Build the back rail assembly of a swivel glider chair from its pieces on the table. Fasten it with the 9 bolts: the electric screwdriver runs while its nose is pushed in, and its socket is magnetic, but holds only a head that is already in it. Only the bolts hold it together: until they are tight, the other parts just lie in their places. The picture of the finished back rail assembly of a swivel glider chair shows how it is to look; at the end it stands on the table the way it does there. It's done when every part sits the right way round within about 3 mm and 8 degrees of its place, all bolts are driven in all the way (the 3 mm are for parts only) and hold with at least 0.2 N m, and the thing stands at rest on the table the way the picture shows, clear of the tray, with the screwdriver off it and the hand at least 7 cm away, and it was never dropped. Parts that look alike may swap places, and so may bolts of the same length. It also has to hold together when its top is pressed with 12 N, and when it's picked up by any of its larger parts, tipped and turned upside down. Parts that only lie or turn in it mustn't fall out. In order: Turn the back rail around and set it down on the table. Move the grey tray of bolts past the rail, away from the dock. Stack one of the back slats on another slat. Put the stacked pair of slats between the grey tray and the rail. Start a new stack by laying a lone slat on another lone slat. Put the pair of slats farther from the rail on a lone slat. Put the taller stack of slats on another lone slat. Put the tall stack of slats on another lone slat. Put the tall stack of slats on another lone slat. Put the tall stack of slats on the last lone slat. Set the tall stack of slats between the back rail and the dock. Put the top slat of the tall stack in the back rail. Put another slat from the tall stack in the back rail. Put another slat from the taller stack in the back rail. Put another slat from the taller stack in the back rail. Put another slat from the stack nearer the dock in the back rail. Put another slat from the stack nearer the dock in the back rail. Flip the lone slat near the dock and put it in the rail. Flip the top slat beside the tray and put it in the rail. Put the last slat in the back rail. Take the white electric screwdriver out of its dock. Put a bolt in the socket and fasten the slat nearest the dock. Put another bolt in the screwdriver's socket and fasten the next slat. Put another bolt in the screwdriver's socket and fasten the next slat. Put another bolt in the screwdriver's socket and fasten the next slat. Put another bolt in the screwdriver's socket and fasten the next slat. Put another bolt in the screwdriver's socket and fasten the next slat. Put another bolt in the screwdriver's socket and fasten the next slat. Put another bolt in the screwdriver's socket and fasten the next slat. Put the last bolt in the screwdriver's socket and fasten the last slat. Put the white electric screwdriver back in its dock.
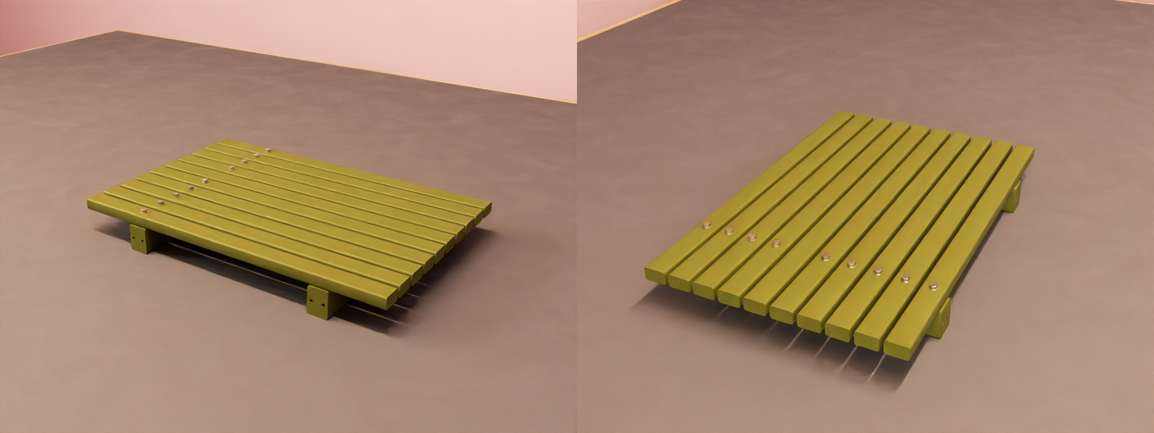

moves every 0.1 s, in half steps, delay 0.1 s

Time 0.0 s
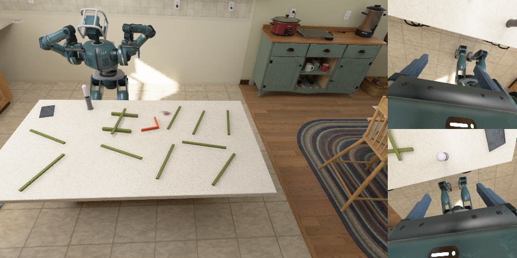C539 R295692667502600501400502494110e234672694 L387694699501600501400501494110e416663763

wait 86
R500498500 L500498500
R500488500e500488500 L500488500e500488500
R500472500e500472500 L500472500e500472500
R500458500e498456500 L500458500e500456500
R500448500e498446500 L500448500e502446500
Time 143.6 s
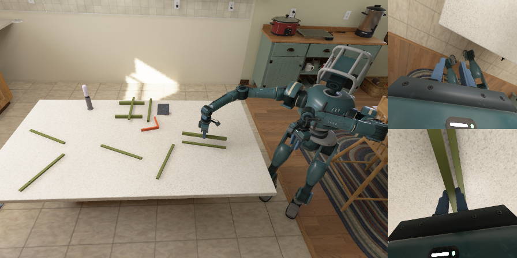C539 R532772556500600502485502401017e592705601 L648717486500600499473501596034e718664460

R500540486
R500528498
R502514500
R500504502
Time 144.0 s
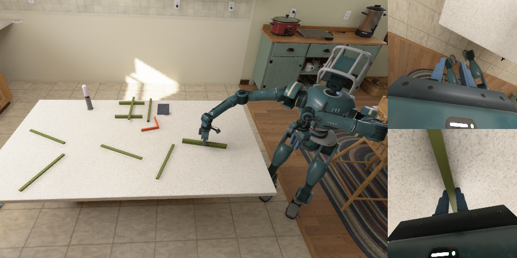C539 R533781551500600502485502401017e592709595 L648717486500600499473501596034e718664460

R500502502500502500514
R500502500500502500509
R500500500
hold
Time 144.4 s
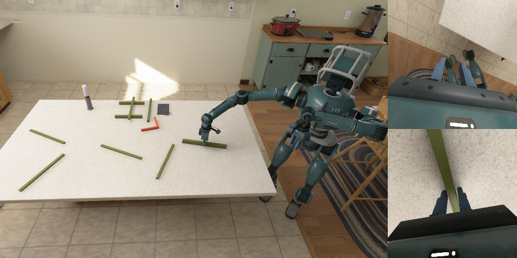C539 R533781552500600502484502401025e592710595 L649717486500600499473501596034e718664460

hold
R500502502
R500504502
R500508502
R500512500
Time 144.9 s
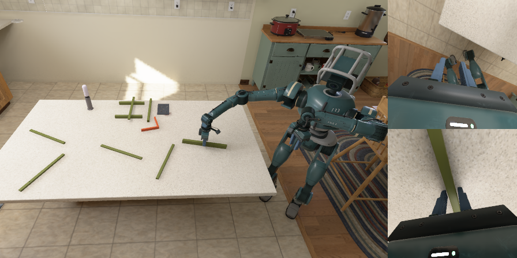C539 R533782552500600502484502401026e592710595 L649717486500600499473501596034e718664460

R500510498
R500506500
hold
hold
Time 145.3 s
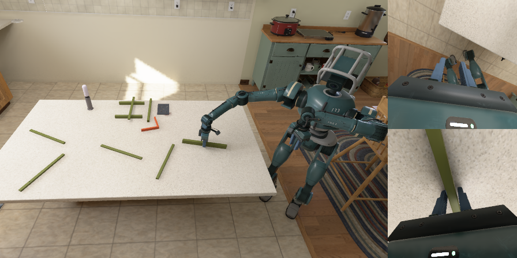C539 R533784552500600502484502401026e592711594 L649717486500600499473501596034e718664460

R500500500500500500474
hold
hold
hold
hold
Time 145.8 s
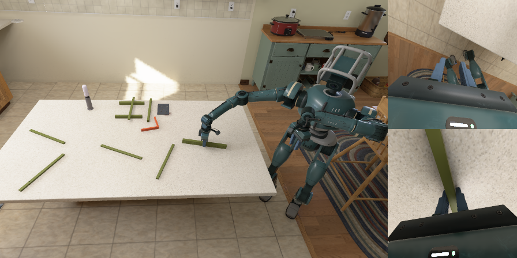C539 R533784552500600502484502401018e592711594 L649717486500600499473501596034e718664460

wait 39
R500496500
R500486500
R503466496500496500500
R510440491500492500500
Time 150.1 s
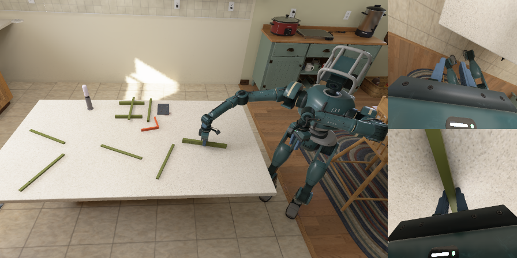C539 R533783552500600502484502401017e592710595 L648717486500600499473501596034e718664460

R524430478500484500500
R545438461500470500500e500470522
R561450447500458500500
R567454440500452500500
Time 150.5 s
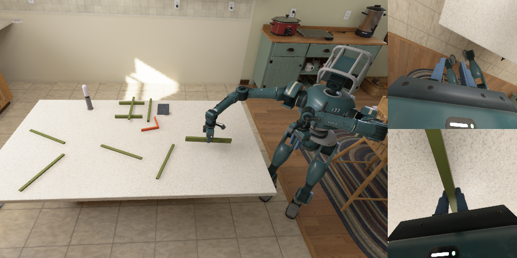C539 R540768546499600502502502400017e592705600 L648717486500600499473501596034e718664460

R569458438500450498500
R569458440500452498500
R569458440500452500500
R569456436498452500500e496484475
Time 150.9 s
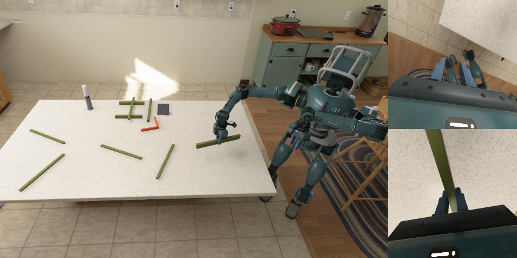C539 R556759532498600501539502408017e592702599 L648717486500600499473501596034e718664460

R569456436498452498500
R567456436500452498500
R557462447500460500500
R543472462500472500500
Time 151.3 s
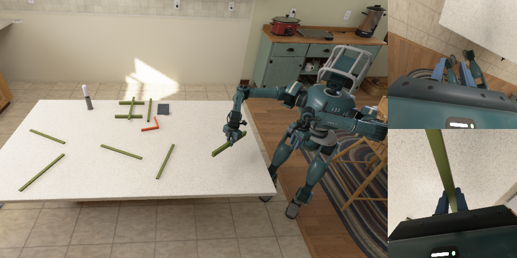C539 R571749519498600500570502428017e591699593 L648717486500600499473501596034e718664460

R524484480500482500500
R510494491
hold
hold
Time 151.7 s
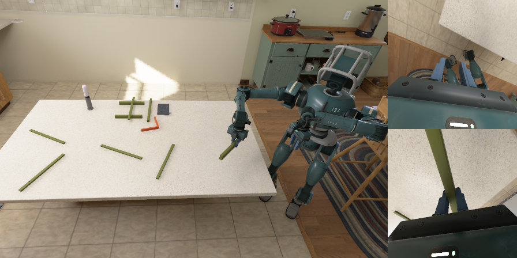C539 R576747515498600500577502436017e591698589 L648717486500600499473501596034e718664460

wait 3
R500498500 B500500501
B500500508
B500500519
B500500531
B500500542
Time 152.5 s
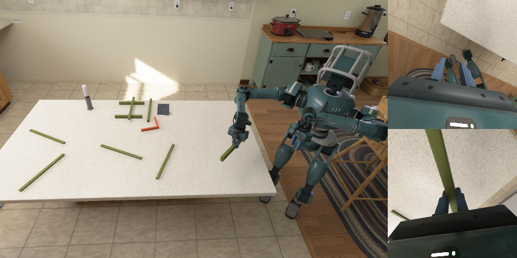C539 R577747511498600500579502438017e590698585 L651717484500600499471501596034e721664460

B500500551
B500500560
B500500566
B500500571
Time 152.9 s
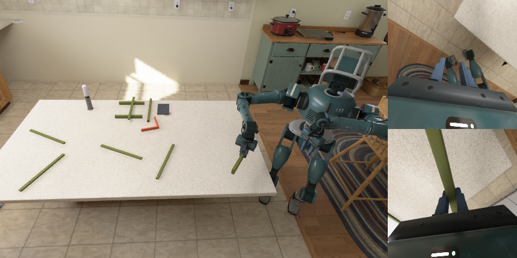C539 R587747490498600500587502451017e589698565 L664717474500600499456501590034e737664461

B500500574
B500500575
B500500576
B500500572
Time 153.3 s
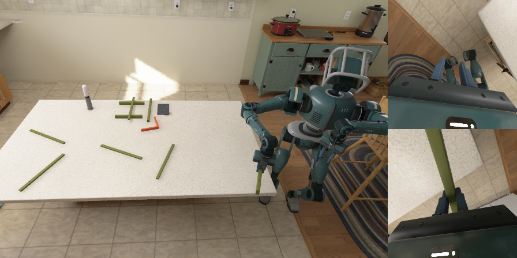C539 R604747465498600500595502469017e592698535 L682717465501600499440501580034e760664467

B500500568
B500500562
B500500554
B500500546
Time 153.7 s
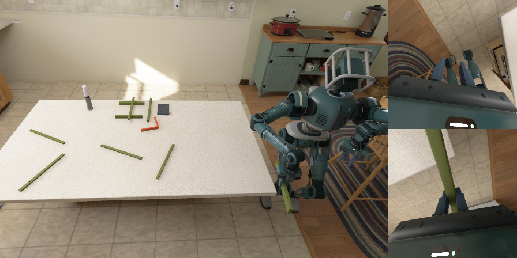C539 R631747440498600499600502493017e601698508 L707717458501600499422501563034e779664477

B500500534
B500500523
B500500511
B502500503
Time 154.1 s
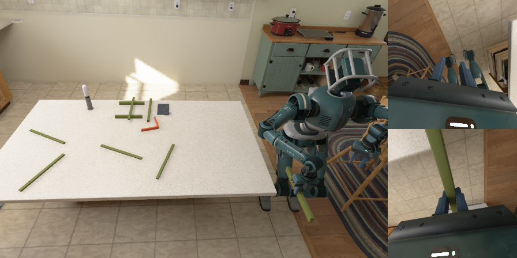C539 R646747430498600499600502504017e608698495 L719717457501600499416501554034e789664484

B507500500
B515500500
B524500500
B531500500
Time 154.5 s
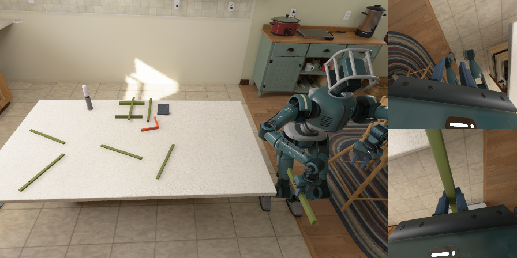C539 R646746427498600498600502505017e608698492 L720717455501600499415502553034e789663482

B538500500
B544500500
B550500500
B555500500
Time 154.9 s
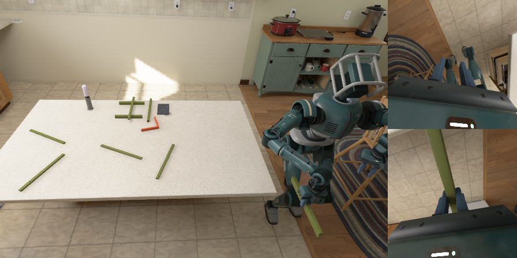C539 R647746411498600499600502505017e609698475 L721717438501600499415502553034e790663465

B560500500
B563500499
B567500499
B567500500
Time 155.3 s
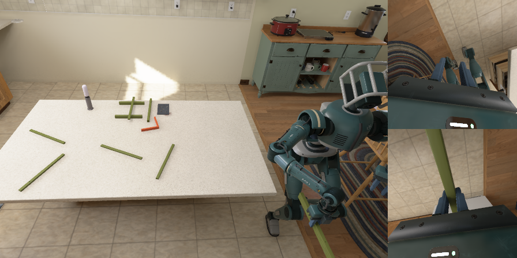C539 R649746384498600499600502505017e611698449 L722717412501600499415501553034e791663439

B569500500
B569500500
B570500499
B568500499
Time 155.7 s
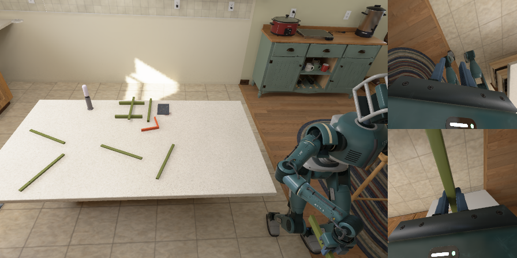C539 R650747354498600499600502505017e612698419 L724717381501600499416501553034e793664408

B565500500
B562500500
B559500500
B554500500
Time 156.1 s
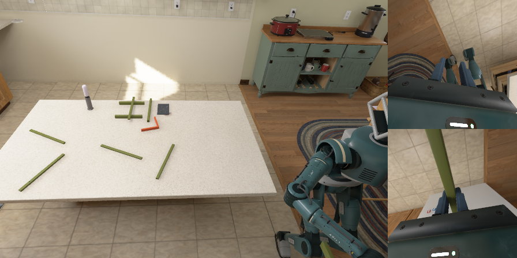C539 R652747325498600499600502504017e614698390 L725717352501600499416501554034e794664379

B548500500
B542500499
B537500499
B530500500
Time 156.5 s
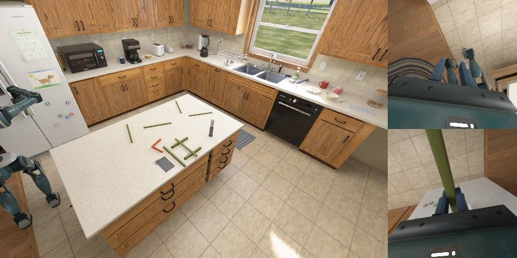C539 R073763630501600502426502433017e143714606 L034733562499600500599501513034e000679499

B522500500
B514500500
B507500500
B503500498
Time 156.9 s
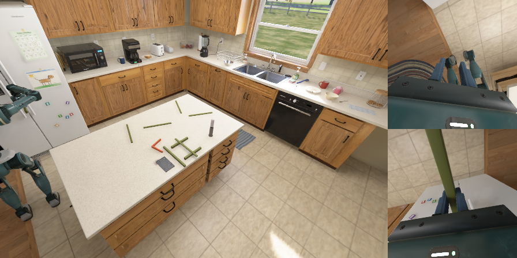C539 R065763640501600502426502433017e136714614 L026733572499600500599501513034e000679506

B503500493
B506500486
B509500478
B513500471
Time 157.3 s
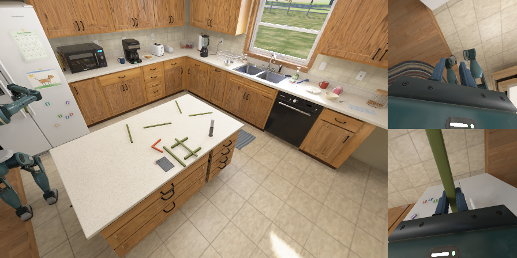C539 R067762641501600502425502434017e137714614 L027733574499600500599501511034e000679510

B516499465
B518499460
B520499454
B523499447
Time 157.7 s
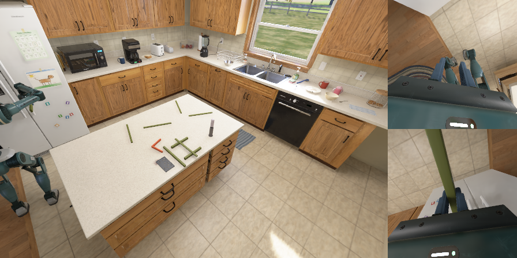C539 R079763648501600502418502442017e146714614 L031733586499600500600501500034e000679525

B525499442
B527499437
B529498434
B531498430
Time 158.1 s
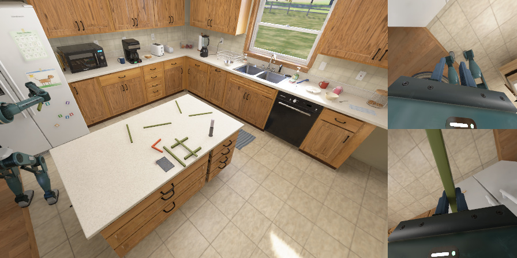C539 R100763657501600502409502458017e160714611 L043733604499600500598501483034e000679552

B532498426
B533498424
B534497421
B535497420
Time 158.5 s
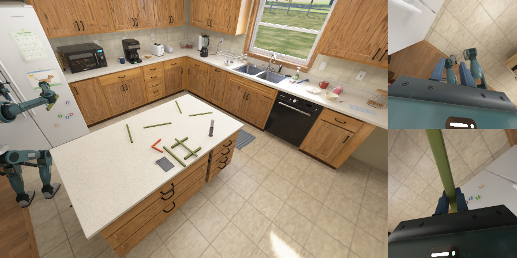C539 R125763662501600502403502476017e177714604 L058733621499600501593501464034e000679585

B535497419
B536497416
B536497416
B536498418
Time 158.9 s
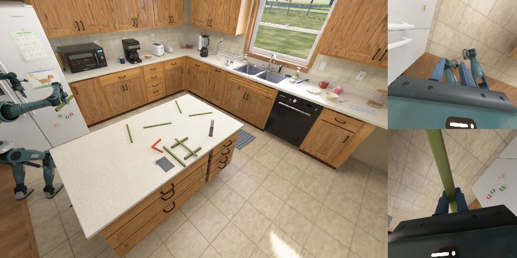C539 R158762661502600501400502501017e195714592 L083733638499600501581501442034e016679619

B535498420
B534498421
B533497424
B532497426
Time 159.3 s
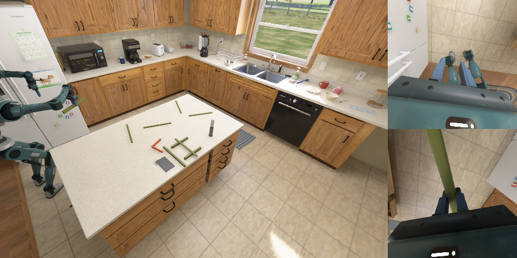C539 R194763650502600501404502529017e208714576 L115733649499600501562501421034e041679647

B530498430
B529499433
B527499436
B525498442
